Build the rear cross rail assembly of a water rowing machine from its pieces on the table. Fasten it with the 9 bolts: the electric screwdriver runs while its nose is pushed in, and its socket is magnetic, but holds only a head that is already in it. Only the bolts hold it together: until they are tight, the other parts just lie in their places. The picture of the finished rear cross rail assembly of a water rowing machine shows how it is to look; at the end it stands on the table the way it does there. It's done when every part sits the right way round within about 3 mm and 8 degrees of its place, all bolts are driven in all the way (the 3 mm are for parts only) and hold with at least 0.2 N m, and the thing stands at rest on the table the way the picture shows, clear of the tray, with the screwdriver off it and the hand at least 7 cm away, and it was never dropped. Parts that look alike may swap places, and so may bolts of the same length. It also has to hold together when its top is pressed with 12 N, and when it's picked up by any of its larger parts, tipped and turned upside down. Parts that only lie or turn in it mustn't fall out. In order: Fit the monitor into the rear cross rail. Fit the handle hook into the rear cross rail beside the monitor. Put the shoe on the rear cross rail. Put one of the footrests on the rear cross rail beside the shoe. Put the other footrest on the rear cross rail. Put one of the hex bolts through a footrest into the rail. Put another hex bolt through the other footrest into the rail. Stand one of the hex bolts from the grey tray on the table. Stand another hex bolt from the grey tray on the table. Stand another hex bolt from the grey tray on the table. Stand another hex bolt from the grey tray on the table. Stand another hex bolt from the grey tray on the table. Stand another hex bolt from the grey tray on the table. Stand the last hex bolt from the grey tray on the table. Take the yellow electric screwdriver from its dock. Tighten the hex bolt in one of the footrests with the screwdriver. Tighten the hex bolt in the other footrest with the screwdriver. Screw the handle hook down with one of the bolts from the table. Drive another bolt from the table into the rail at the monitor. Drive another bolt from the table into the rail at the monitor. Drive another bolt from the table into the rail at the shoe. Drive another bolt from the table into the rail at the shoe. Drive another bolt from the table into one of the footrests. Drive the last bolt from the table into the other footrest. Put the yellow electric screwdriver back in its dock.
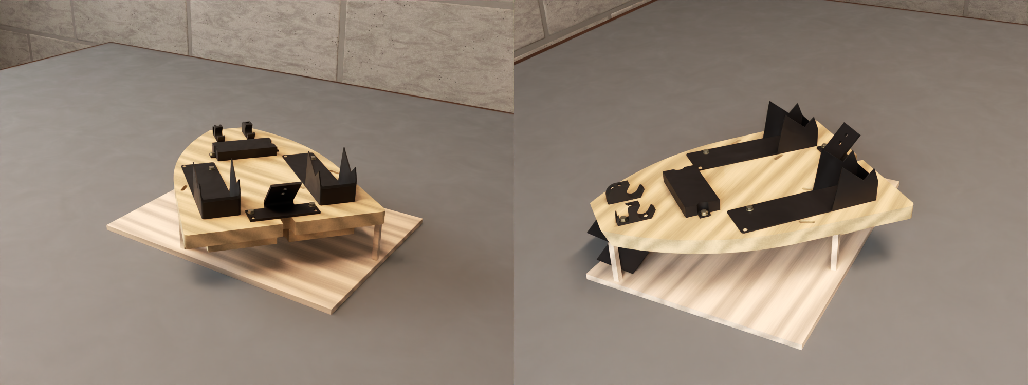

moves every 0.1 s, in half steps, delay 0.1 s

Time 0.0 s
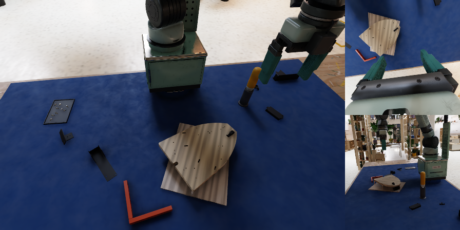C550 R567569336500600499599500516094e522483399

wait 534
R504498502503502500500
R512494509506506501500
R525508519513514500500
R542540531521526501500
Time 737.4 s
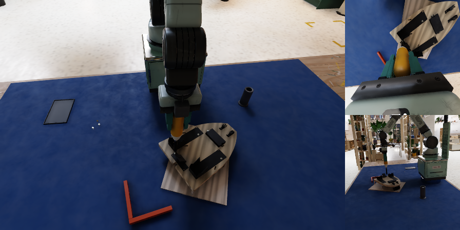C550 R505601326499600500599501513035e501486385

R502482499
R500488500
R500494500
hold
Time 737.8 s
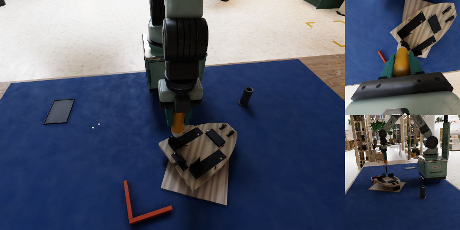C550 R505599326499600500599501513035e501485387

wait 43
R500496500
R494482499500502500500
R483466501500506500500
R450474504500518500500
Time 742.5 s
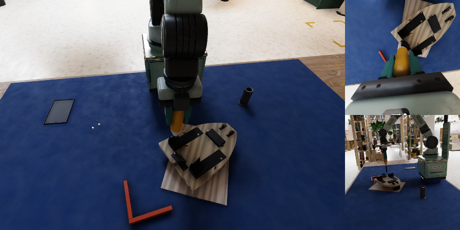C550 R503595326499600500599501511035e500484389

R417494507500530500500
R400510515500536500500
R400514518500538500500
R396518526500540500500
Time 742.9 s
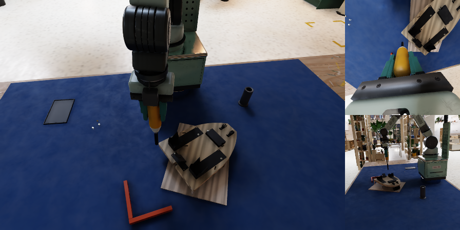C550 R481597330499600500599501483035e494484389

R401520530500538500500
R399522536500540500500
R403524541500540500500
R403524546498540501500
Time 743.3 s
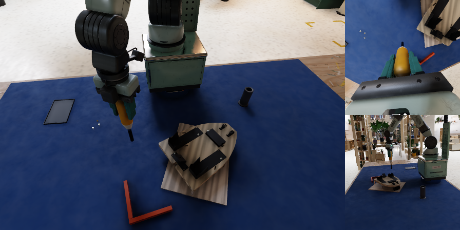C550 R462601337500600500591501458035e486485388

R412522549498538501500
R414522555500540500500
R415522560500540500500
R415524567500542500500
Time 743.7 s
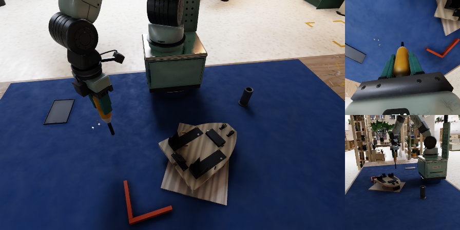C550 R441607350500600500572500431035e478486389

R425522567498540501500
R429526574500540500500
R435528572500538500500
R448530564500532500500
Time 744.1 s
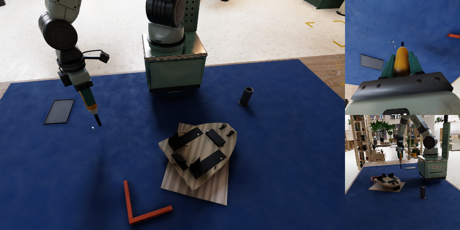C550 R427613364500600499552500415035e468488390

R466526544500522500500
R485516522501510502500
R493506508
hold
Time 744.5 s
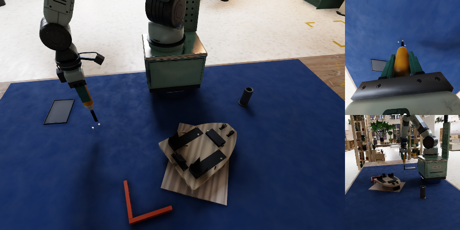C550 R423617370499600500543500410035e464490390

hold
hold
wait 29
R503502500
R507510502499500498500
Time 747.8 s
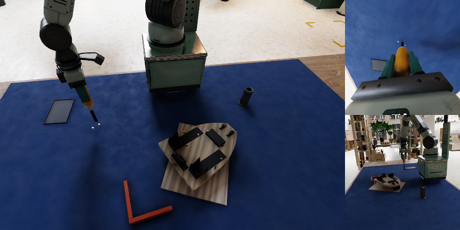C550 R423617370499600500543500410035e464490390

R508516504
R504518502
R502514499
R500508500
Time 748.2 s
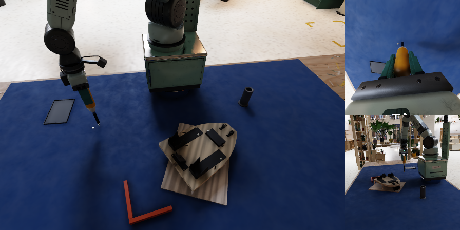C550 R424621370500600499543500410035e461492388

hold
R500500500
hold
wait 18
R498498497503500500500
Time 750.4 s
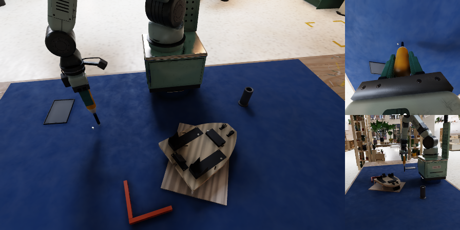C550 R424621370499600499543500410035e461492388

R498498494504500499500
hold
hold
hold
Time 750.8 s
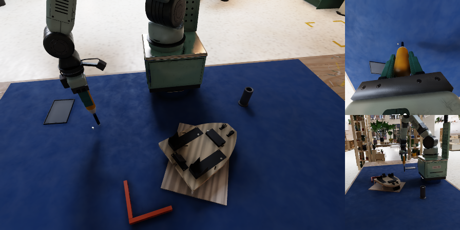C550 R424621369500600501543501410035e462493387

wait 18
R500500500
hold
R500500500
R500500500
hold
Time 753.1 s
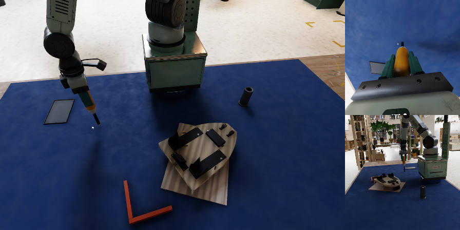C550 R424622369500600501543501410035e461493387

R500500500
hold
R500500500
hold
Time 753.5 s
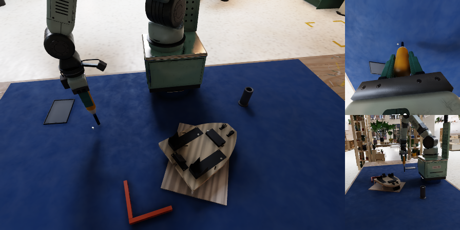C550 R424622369500600501543501410035e461493386

R500500500
hold
hold
hold
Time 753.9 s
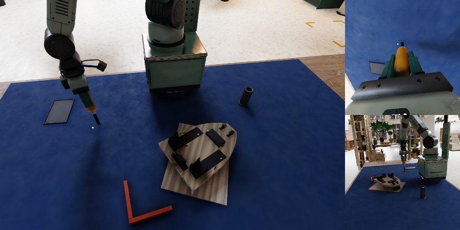C550 R424622369500600501543501410035e461493386

hold
hold
Re493498508
hold
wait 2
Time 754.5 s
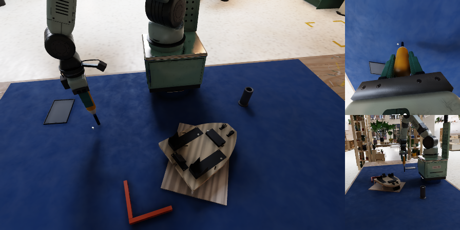C550 R424622369500600501543501410035e460493387

hold
hold
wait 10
R502484499
R504466492500498500500
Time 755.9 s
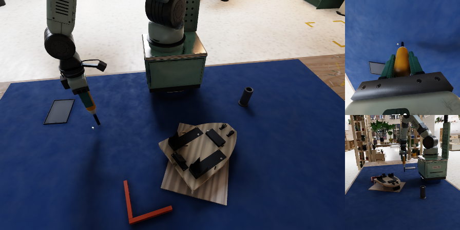C550 R424622369500600501543501410035e461492388

R515456470500490500500
R532456444500482500500
R546460426500476500500
R553464422500474500500
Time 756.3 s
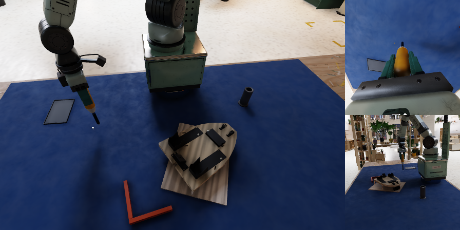C550 R429614361500600501551501414035e469489388

R559468423498474501500
R564472426498474501500
R571472429499474498500
R575472431499472498500
